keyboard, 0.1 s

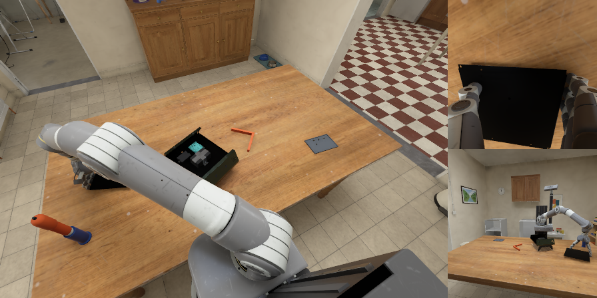R -523 740 413, 12 99 1, -99 12 -6, 152, tips 0 -92 175, 30 90 178, 0 91 178, -30 91 178. Base. Camera 776, 0 79 62, 100 0 0

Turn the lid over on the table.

> d7 r1 w2 q1
